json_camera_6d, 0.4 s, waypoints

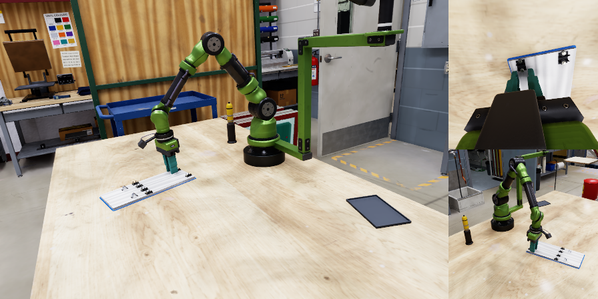R -203 75 1191, 14 92 38, 63 22 -75, 21. Camera 473, -8 -94 -33
{"arm": {"position": [-0.203, 0.075, 1.191], "rotation": [0.769, -0.338, 0.543, 0.625, 0.216, -0.750], "gripper": 0.021}}

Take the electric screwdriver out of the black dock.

{"arm": {"position": [-0.204, 0.072, 1.189], "rotation": [0.769, -0.336, 0.543, 0.624, 0.216, -0.751], "gripper": 0.013}}
